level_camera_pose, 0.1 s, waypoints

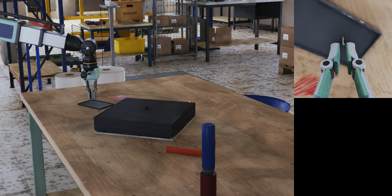R -267 542 2192, 0 100 1, -99 0 17, 10. Base. Camera 583, -1 25 97, 100 2 0
R433636798500600501401500517010 B500500500

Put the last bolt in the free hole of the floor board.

R433635798500600497401500517010
